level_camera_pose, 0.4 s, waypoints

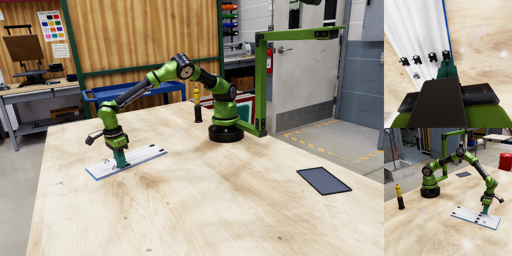R -311 449 917, 4 100 7, 64 3 -76, 6. Camera 473, -3 33 94, 100 8 0
R422612479504600507564503424006

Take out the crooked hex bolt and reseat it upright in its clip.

R422613479504600507564503424021
